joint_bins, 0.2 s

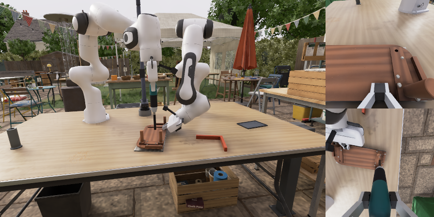R joints 28 18 10 102 -2 60 -48, 573 23 287, 0 2 -100, 100 -6 0, 31. L joints 11 28 10 142 88 54 13, 394 94 34, -21 -83 -52, -97 24 -1, 0. Camera 1301 -38 380, -96 13 -25, 14 99 -3

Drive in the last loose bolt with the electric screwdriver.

128 131 128 131 127 122 128 69 128 128 128 128 128 128 128 0
